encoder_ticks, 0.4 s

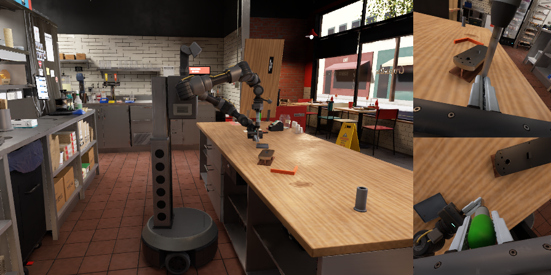R joints 110 -12 -114 67 -72 27 12, 564 39 1002, 3 -2 -100, -39 -92 0, 35. L joints 62 33 -97 76 -8 40 -127, 562 50 856, 0 -97 -23, -100 0 0, 2. Torso joints 735. Base. Camera 177 -1950 1272, 1 98 -19, 100 -1 0
3294,1912,747,2807,1232,2353,2186,35,2753,2418,948,2908,1960,2499,607,2,735,0,0,2048

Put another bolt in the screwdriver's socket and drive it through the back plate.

3302,1915,731,2828,1260,2355,2191,0,2752,2418,949,2909,1961,2500,607,0,735,0,0,2048
